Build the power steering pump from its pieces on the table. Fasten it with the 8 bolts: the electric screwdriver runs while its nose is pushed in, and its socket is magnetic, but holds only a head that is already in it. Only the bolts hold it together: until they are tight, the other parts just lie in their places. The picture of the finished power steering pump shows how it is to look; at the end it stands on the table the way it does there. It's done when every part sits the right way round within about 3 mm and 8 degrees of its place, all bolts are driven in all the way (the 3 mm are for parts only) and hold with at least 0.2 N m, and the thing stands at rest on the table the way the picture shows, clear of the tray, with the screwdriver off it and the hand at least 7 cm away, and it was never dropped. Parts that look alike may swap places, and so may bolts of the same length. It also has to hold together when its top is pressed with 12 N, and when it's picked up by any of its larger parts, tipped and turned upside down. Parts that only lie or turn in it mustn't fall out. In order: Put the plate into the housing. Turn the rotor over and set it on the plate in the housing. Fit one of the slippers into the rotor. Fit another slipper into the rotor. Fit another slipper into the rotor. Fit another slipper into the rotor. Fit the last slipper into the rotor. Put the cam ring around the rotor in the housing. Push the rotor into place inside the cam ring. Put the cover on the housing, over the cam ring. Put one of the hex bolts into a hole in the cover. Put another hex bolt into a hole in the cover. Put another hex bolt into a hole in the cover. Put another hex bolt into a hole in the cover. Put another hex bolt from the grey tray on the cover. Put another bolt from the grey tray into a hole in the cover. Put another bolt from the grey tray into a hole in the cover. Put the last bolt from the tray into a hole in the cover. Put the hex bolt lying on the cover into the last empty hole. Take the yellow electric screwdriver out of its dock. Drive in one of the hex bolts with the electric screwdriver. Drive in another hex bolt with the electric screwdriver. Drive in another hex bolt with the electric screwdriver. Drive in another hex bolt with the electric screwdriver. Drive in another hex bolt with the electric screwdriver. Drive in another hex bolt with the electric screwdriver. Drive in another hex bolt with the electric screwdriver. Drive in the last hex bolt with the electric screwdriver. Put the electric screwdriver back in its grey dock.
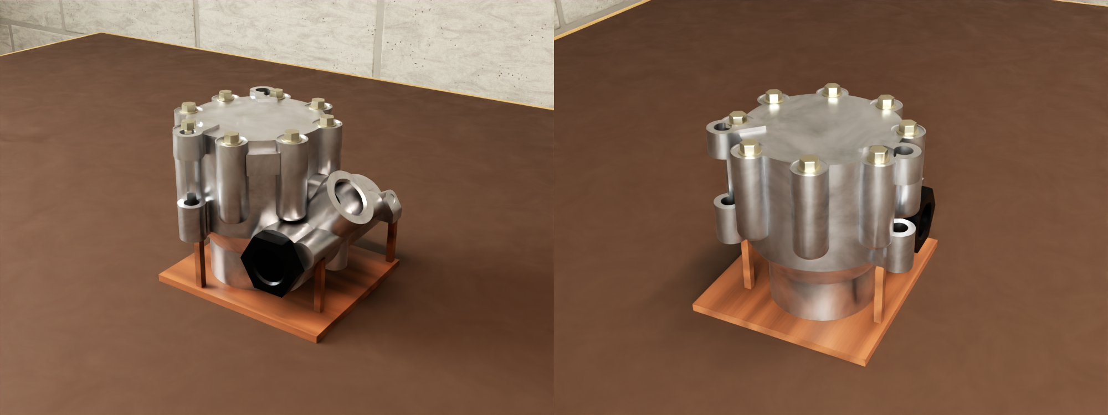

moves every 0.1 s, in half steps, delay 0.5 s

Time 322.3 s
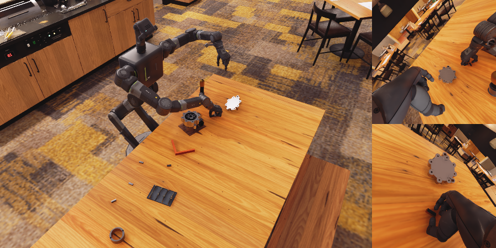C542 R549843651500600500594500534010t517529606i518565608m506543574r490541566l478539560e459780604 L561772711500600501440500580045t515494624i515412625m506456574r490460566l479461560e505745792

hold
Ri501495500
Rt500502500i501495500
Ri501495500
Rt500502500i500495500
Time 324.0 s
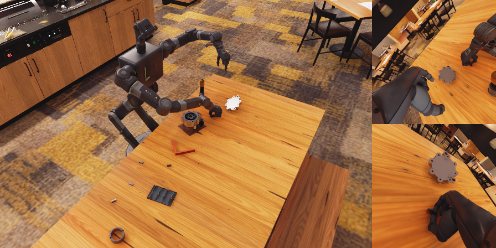C542 R549844651500600500594500534000t518535606i519555608m506543570r490541562l479540556e459780604 L561772711500600501440500580045t515494624i515412625m506456574r490460566l479461560e505745792

Rm500501498r500501498
Rm500501498l500501499
Rr499501499l500501499
Rm500501499
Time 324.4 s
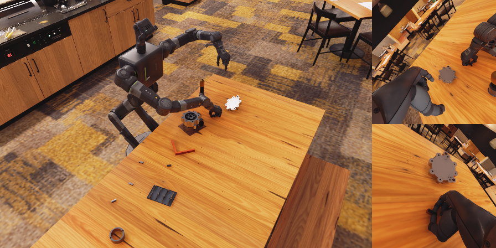C542 R549844651500600500594500534000t517535606i519555608m506543566r490541559l479540553e459780604 L561772711500600501440500580045t515494624i515412625m506456574r490460566l479461560e505745792

Rr500501499
Rr500501499
hold
hold
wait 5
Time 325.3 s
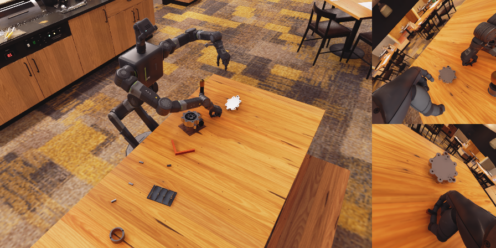C542 R549844651500600500594500534000t517535606i519555608m506545563r490543556l478542551e459780604 L561772711500600501440500580045t515494624i515412625m506456574r490460566l479461560e505745792

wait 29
Ri501493496
hold
hold
Rt501506498
hold
hold
hold
hold
hold
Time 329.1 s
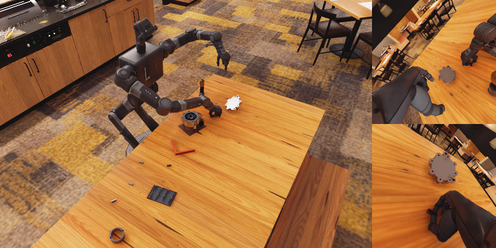C542 R549844651500600500594500534000t517535606i519555608m506545563r490543556l478542551e459780604 L561772711500600501440500580045t515494624i515412625m506456574r490460566l479461560e505745792

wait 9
L496498498500498502500t500497500i500504500
R498494500 L494498490498494508500t500491500i500509500
R498490500 L491498482495488516500t500489500i500512500
R498484500 L489498471491482522500t500489500i500512500
R498476498 L487498467491478526500t500491500i500512500
R498468498 L486496465491476528500t500491500i500511500
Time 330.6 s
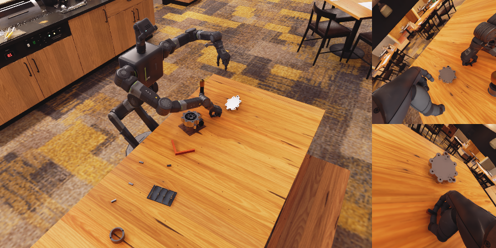C542 R549844651500600500594500534000t517535606i519555608m506545563r490543556l478542551e459780604 L561772711500600501440499580044t515494624i515413625m506456574r490460566l479461560e505745792

R496460500 L484496463491476530500t500491500i500506500
R496452500 L484498463491476530500t500499499i500504499
R496450498502502500500 L486500461493474530500t500494499i501509498m500500499r500500498l500500498
R492458492506508500500e499480480 L486500461495474530500t501490497i502513496m500500497r500500497l500500497
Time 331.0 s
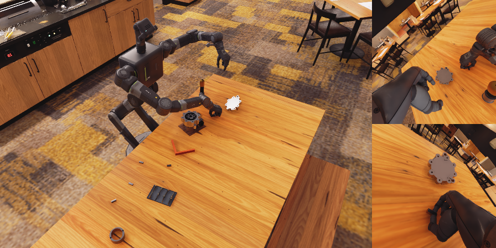C542 R549841651500600500594500534000t518535606i519555608m506545563r490543556l478542551e459779603 L559772706487599495432495573023t515481624i515428626m507456574r490460566l479461560e509747788

R485468487512516503500 L484498459497474530500t501487497i502513496m500500497r500500497
R477470481516524503500 L482498461499474528500i501507498m500500497r500500497l501500497
R473464477520530503500 L482498459501472528500i500502500m500500497r500500497
R469462475522532501500 L482500459501472530500t499508503i498487504m500500502r500500502l500500502
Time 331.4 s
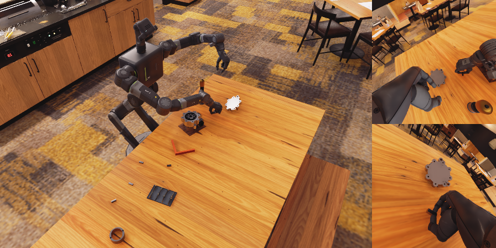C542 R549833651500600501594499534000t518535606i519555608m506545563r490543556l478542551e459776600 L556772698469594485423484562012t515474624i515437625m507456574r490460566l479461559e513750783

R469462475522532501500 L482500459501472530500t499508503m500500502r500499503
R469462475522534501500 L482500459501472528500r500499503l499500503
R471462473522534501500 L482500461501474528500m499500502r500500502l500500502
R471462473524532499500 L482500461503474528500
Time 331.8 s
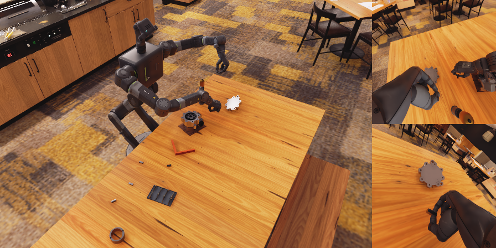C542 R545827648500599510598498520000t518535606i519555608m506545563r490543556l478542551e455775593 L553772690454586477418469547000t516462621i517449622m507456569r490460562l480461556e518753777

R471462473524532499500 L480500459505472526500m500500502r500501501
R469462475524532499500 L480498457509470524500
R469462477524532499500 L478498459511470523500
R467462476524532497500e463510474 L478498459513468523500
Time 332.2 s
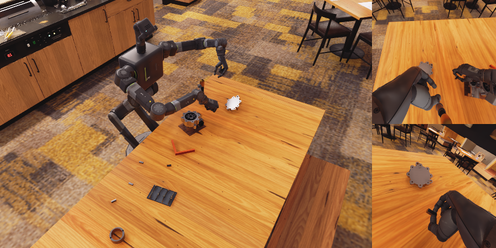C542 R540819643503597525600497497000t518535606i519555608m506545563r490543556l478542551e448777586 L549772682443576467418452532009t515470624i515436625m506456572r490459565l479461559e522755770

R467462478524532497500 L478498459513468523500
R467462476524530495500 L480498459513470523500
R467464476524530495500 L480498459513470521500
R471468477522528495500 L478500457513470521500e516492457
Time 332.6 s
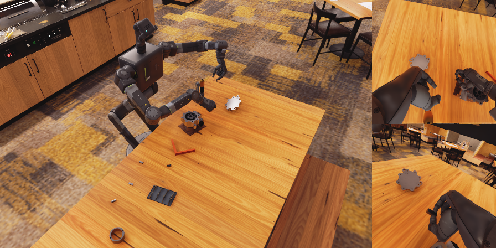C542 R535812639511591539597499474000t518535606i519555608m506545563r490543556l478542551e441780580 L546772674438567459424437513009t515470624i515436625m506456574r490460566l479461560e526756763

R475474481518524495500 L476502455515468519500
R479478485516518497500 L476510457515468517500
R483482487512512499500 L476516455517468515500
R490490494506506498500 L476524455519466513500
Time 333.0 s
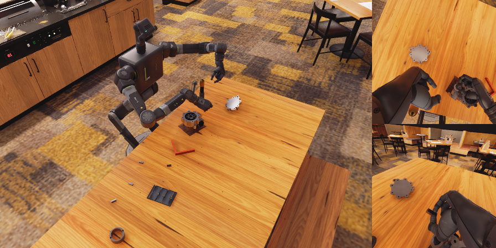C542 R529805634523584550589502455000t518535606i519555608m506545563r490543556l478542551e433783575 L543772665438561452434426492009t515470624i515436625m506456574r490460566l479461560e529756755

R496496498 L476528455520468511500
R498498500 L474532455520468511500
R498498500500500500500 L472534455518470511500
L468540452514478507500
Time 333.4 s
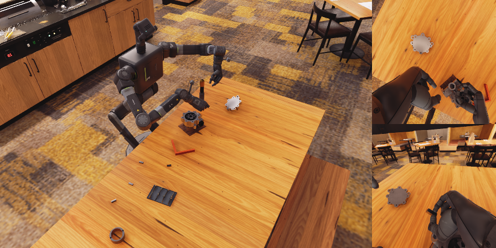C542 R526800631532577555582506443000t518535606i519555608m506545563r490543556l478542551e428785574 L539774656442559445447420470009t515470624i515436625m506456574r490460566l479461560e532755746

L466544452508486504500
L468538460
L473526471
L485512485
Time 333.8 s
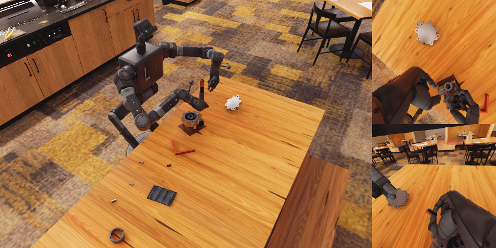C542 R526800631533576555582506443000t518535606i519555608m506545563r490543556l478542551e427786573 L535780647449563441462422450009t515470624i515436625m506456574r490460566l479461560e533757735

hold
hold
L498498502
hold
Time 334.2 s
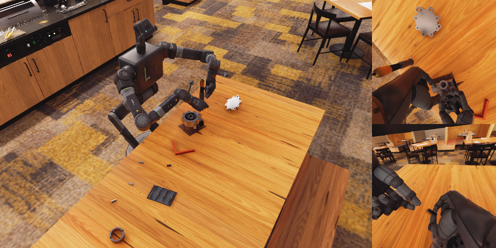C542 R526800631533576555582506443000t518535606i519555608m506545563r490543556l478542551e427786573 L529788639452564440467423445009t515470624i515436625m506456574r490460566l479461560e533760728

hold
hold
hold
hold
hold
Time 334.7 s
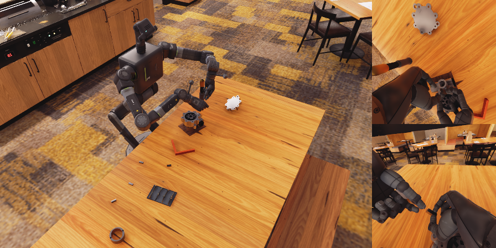C542 R526800631533576555582506443000t518535606i519555608m506545563r490543556l478542551e427786573 L528789639452564440467423445009t515470624i515436625m506456574r490460566l479461560e533761728

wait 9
Rt500506498
hold
hold
hold
hold
hold
hold
hold
hold
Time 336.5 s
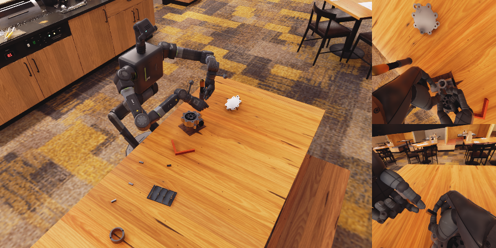C542 R526800631533576555582506443000t517535606i519555608m506545563r490543556l478542551e427786573 L528789639452564440467423445009t515470624i515436625m506456574r490460566l479461560e533761728

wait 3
L498500500
L498508492500496502500
L499516484500492504500
L497520478500492506500
L493516478500494504500
L489512483
L490508490
L492504494
L496502498
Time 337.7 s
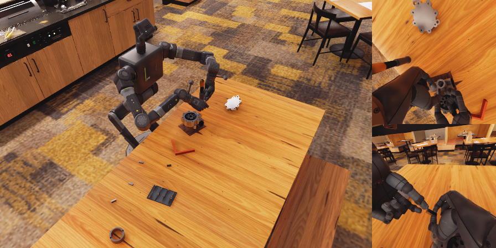C542 R526800631533576555582506443000t517535606i519555608m506545563r490543556l478542551e427786573 L529792636452562438471422444009t515470624i515436625m506456574r490460566l479461560e533762726

hold
hold
hold
Lt500495500i500505500
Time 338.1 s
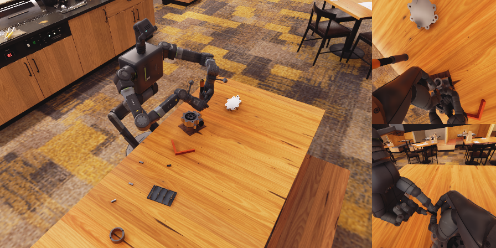C542 R526800631533576555582506443000t517535606i519555608m506545563r490543556l478542551e427786573 L527794633453562438472422444009t515470624i515436625m506456574r490460566l479461560e532764724

hold
Li501505500
Lt500496500i501505500
Lt500496500i501505500
Lt499500500i500503500
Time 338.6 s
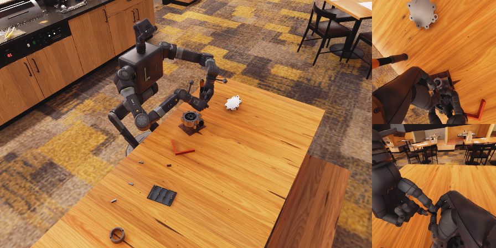C542 R526800631533576555582506443000t517535606i519555608m506545563r490543556l478542551e427786573 L527794633453562437472422444008t515469624i515437625m506456574r490460566l479461560e532764724

Lt500496498i500505498m500500499r500500499l500500499
Lt501493497i501507497m500500497r500500497l500500497
hold
Lt500492498i501507498m500500497r500500497l500500497
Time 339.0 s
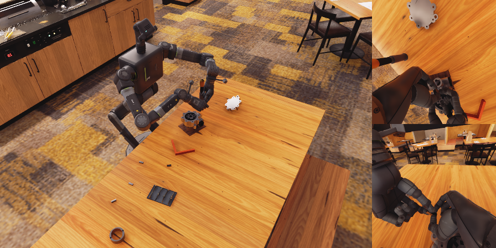C542 R526800631533576555582506443000t517535606i519555608m506545563r490543556l478542551e427786573 L527794633453562437472422444001t515465625i516442626m506456574r490460566l479461560e532764724

Lm500500497r500500497
Lm500500497l501499498
Lt501493498m500500497r500500497l500499498
Lm500500497r500499497l500499498
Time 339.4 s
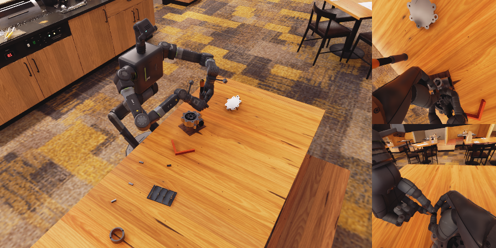C542 R526800631533576555582506443000t517535606i519555608m506545563r490543556l478542551e427786573 L527794633453562437472422444000t515465624i516443625m507456572r490460564l479461557e532764724

Lm500500497l500499498
hold
Lr500499499
hold
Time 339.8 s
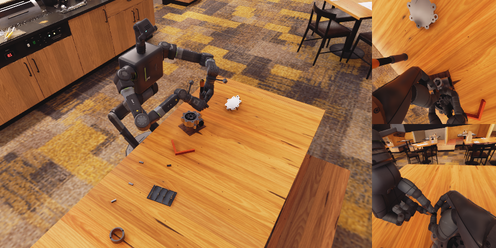C542 R526800631533576555582506443000t517535607i519555608m506545563r490543556l478542551e427786573 L527794633453562437472422444000t515464624i516443626m507456568r490460560l479460554e532764724

Lr500499499
hold
hold
Li501508497
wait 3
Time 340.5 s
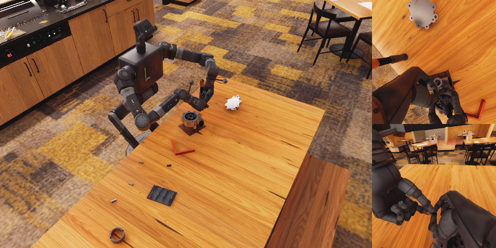C542 R526800631533576555582506443000t517535606i519555608m506545563r490543556l478542551e427786573 L527794633453562437472422444000t515464624i516443626m507456565r490458557l479459552e532764724

hold
Rt501506497
Lt500493498
hold
hold
Li501507498
hold
hold
Lm500499499
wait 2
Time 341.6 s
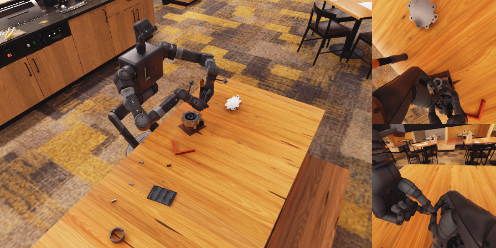C542 R526800631533576555582506443000t517535606i519555608m506545563r490543556l478542551e427786573 L527794633453562437472422444000t515464624i516443626m507456565r490458557l479459552e532764724

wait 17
Li501508497
hold
hold
hold
hold
hold
hold
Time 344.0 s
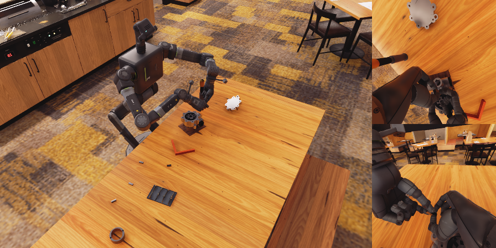C542 R526800631533576555582506443000t517535606i519555608m506545563r490543556l478542551e427786573 L527794633453562437472422444000t515465624i516444625m507455564r490458557l479459552e532764724

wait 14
Rt500503498i500497498
R498498500t501500500i500499500
Rt500499500i500501500
Rt500498500i500502500
R496496498t500497501i500503500 Li501507498
R492492492t500497501i500503500 Lt501493498
R485484481t500494501i499508500m500499504r500499504l500500502 L498494502
R477474469t500497499m500498507l500499503 L502490508
R474464463t500499499m500498507r500497504l501498506e471474471 L509482516
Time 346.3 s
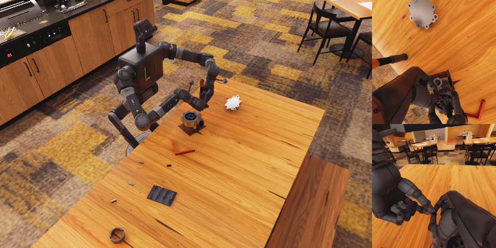C542 R526800631533576555582506443001t517534607i519556608m506545563r490543556l478542551e427785573 L527794633453562437472422444000t515465624i516444625m507455564r490458557l479459552e532764724

R472458461m500500506r500499505 L519474529
R472466461498502502500m500500505r500499505l500500503 L515474527500504498500
R470490457496508506500r500501503l500500502 L503486514500512492500
R464510448494512510500m500500502r500500502 L490496498499522488500
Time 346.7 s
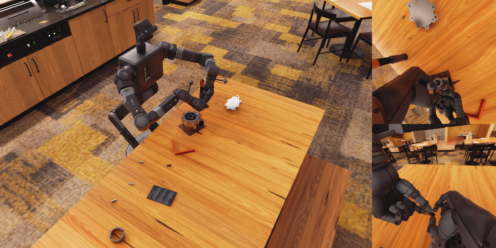C542 R524798628533576555582506443010t517529607i518562608m506544565r490542558l478541552e425784571 L527794633453562437472422444000t515464624i516443626m507455564r490458557l479459552e532763724

R457520436491516512500r500500502 L482502491499528484500
R451522426489518514500l500499501 L478504489499530482500
R448526419487520515500e447480478 L476504491499532480500
R448530417487520517500l500500501 L476502491499534480500
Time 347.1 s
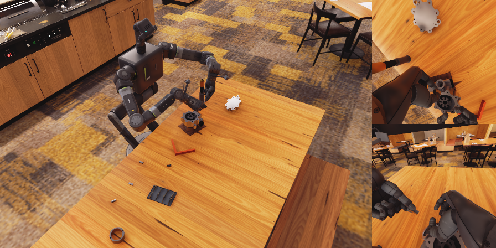C542 R519792620533577554581506442010t517529606i518565608m506543573r490540564l479540558e419779566 L530790638452562438471422444000t515464624i516443626m507455564r490458557l479459552e533761728

R448530419487520517500 L478502493499536478500
R450530420489520516500 L476504491499536478500
R450528420489522516500 L476504491497534480500
R452528418487522515500 L476504491497534480500
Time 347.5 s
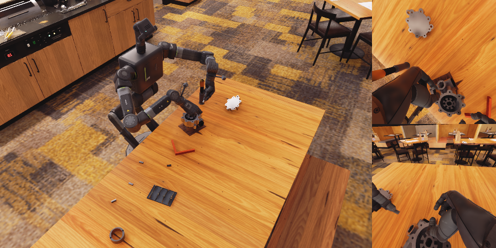C542 R511796607533583546573509433010t517529606i518565608m506543574r490540566l479539559e409777562 L527791636449567447453426452000t515464624i516443626m507455564r490458557l479459552e533761725

R452528422487522517500e462482490 L476502491497534480500e503488488
R450532422487520517500 L476504491499534480500
R448534419487520515500 L476504491499534480500t502493498
R446536417487520515500 L476504493499534480500
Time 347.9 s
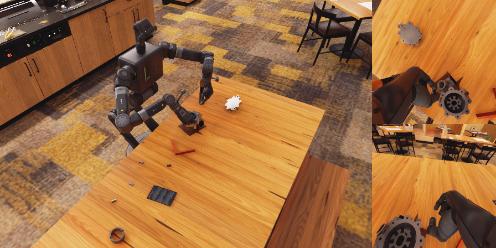C542 R501803590529589535562510422010t517529606i518565608m506543574r490540566l479539560e399774559 L522792635448575459433434466000t515464624i516443626m507455564r490458557l479459552e533760722

R446534417487522515500 L476502493497534478500
R448532417487522517500 L476502493497534478500
R450530420487522517500 L474502493499534480500t501493498
R452528420487520515500e480486497 L474504493499534480500
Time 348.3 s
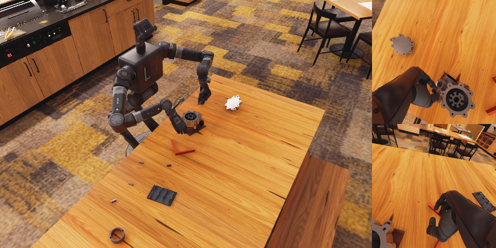C542 R491809573523595524549510414010t517529606i518565608m506543574r490540566l479539560e391771558 L518794633450581470419444484000t515464624i516443626m507455564r490458557l479459552e533758720

R450528420487520515500 L474504493499534480500
R450530420487520515500 L474504493497534480500
R451532424489520516500 L474504493497534480500
R461540436489518514500 L474504493497534480500
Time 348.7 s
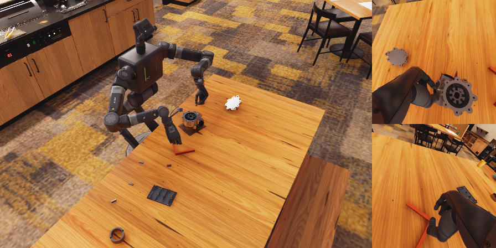C542 R480817556515598513535507407010t517529606i518565608m506543574r490540566l479539560e385770557 L514795632457588480410457505000t515465624i516443626m507455564r490458557l479459552e533757718

R474552457494512510500 L474504493499534480500
R487560481496506504500 L476504493499534480500
R494554494 L476506495499534480500e500490490
R498536502498500500500 L476504495497534480500
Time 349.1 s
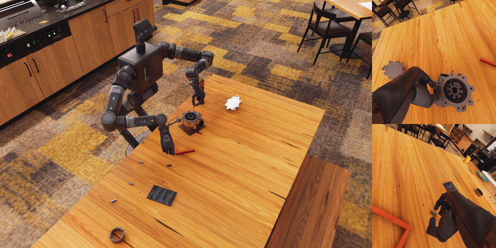C542 R470823540506600504522503402010t517529606i518565608m506543574r490540566l479539560e382769557 L509796630465593488409469527000t515465624i516443626m507455564r490458557l479459552e533757716

R500516504 L476504497497534480500
L476506497499532482500
L478510497499530482500
L484518497499522488500
